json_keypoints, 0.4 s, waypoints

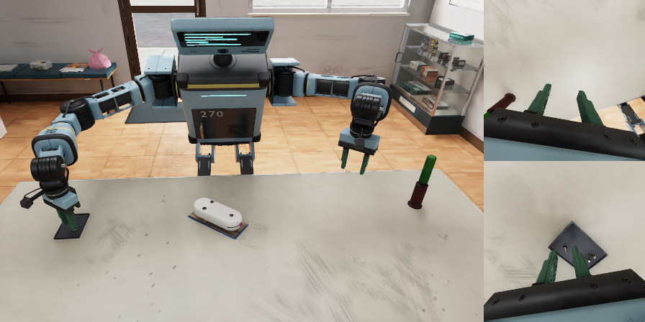R 574 -500 45, 0 2 -100, -55 -83 -1, 28. L 516 410 187, 1 -1 -100, -59 -81 0, 50. Camera 1402 -4 785, -84 5 -54, 6 100 0
{"right": {"points": [574.4, -502.6, 165.3, 587.4, -480.5, 45.7, 560.9, -520.4, 45.0]}, "left": {"points": [515.3, 410.7, 307.1, 495.3, 381.5, 187.1, 536.7, 438.3, 187.0]}}

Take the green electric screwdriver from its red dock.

{"right": {"points": [574.4, -502.1, 162.7, 587.7, -482.2, 42.7, 560.6, -521.8, 42.7]}, "left": {"points": [505.4, 540.8, 333.2, 500.7, 506.4, 213.1, 511.2, 575.9, 213.3]}}
